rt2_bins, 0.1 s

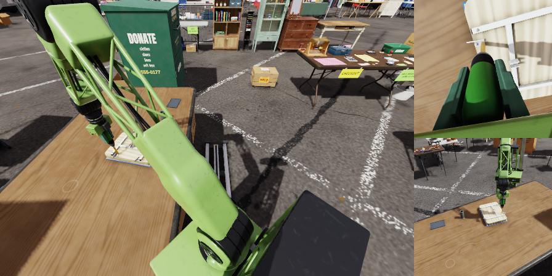R 817 105 164, 0 0 -100, 56 -83 0, 33. Base. Camera -2 138 790, 51 -49 -71, -70 -72 0

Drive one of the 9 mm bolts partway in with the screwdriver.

0 128 128 127 128 128 128 254 128 128 128
